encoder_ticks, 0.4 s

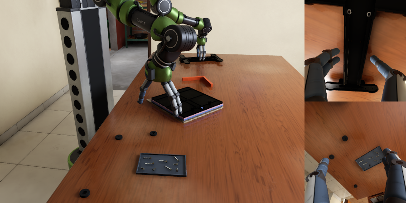R joints 11 43 33 -8 -116 -12, 608 -341 147, 0 0 -100, 100 0 0, 126, tips 0 -75 146, 12 74 147, -12 74 147. L joints 58 18 56 -42 -67 -91, 278 669 30, -1 0 -100, -67 74 0, 74, tips 0 46 146, 12 -45 147, -12 -45 147. Torso joints 753. Base. Camera 1030 -958 511, -53 73 -42, 81 58 -2
2178,2542,2423,1956,733,1908,126,0,-75,146,12,74,147,-12,74,147,2712,2247,2682,1568,1286,1013,74,0,46,146,12,-45,147,-12,-45,147,753,0,0,2048

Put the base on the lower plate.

2178,2542,2423,1956,733,1908,126,0,-75,146,12,74,147,-12,74,147,2712,2256,2661,1570,1294,1019,74,0,45,146,12,-45,146,-12,-45,146,753,0,0,2048
